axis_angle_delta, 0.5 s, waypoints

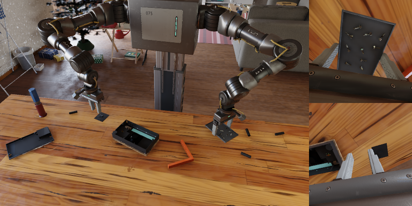R 459 -268 153, -1 0 -100, -29 -96 0, 34. L 344 387 70, 0 1 -100, 75 -66 0, 96. Base. Camera 1221 291 892, -75 -23 -62, -28 96 -2

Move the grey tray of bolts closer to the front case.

right position: 0.0 -0.1 0.0; rotation: 0.30 -0.95 0.11 0.8
left position: -1.4 -10.1 -0.2; rotation: -0.01 0.04 -1.00 12.5; gripper: 8.6
base: 0.0 0.0 0.0
